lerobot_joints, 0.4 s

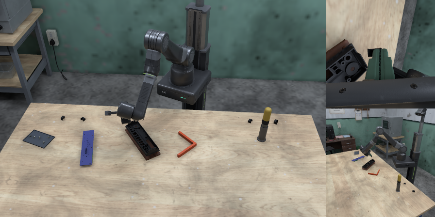R joints -3 59 75 -25 85 64, 531 -128 119, -54 -44 -71, -54 -46 70, 0. Torso joints 459. Base. Camera 1696 740 1344, -68 -37 -64, -46 89 -2
{"j1.pos": -2.9, "j2.pos": 58.8, "j3.pos": 74.6, "j4.pos": -24.7, "j5.pos": 85.1, "j6.pos": 63.6, "grip.pos": 0, "t1.pos": 458.8, "forward.pos": 0.0, "left.pos": 0.0, "turn_left.pos": 0.0}

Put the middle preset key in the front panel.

{"j1.pos": -6.1, "j2.pos": 57.3, "j3.pos": 75.1, "j4.pos": -23.4, "j5.pos": 82.8, "j6.pos": 82.9, "grip.pos": 0, "t1.pos": 458.8, "forward.pos": 0.0, "left.pos": 0.0, "turn_left.pos": 0.0}
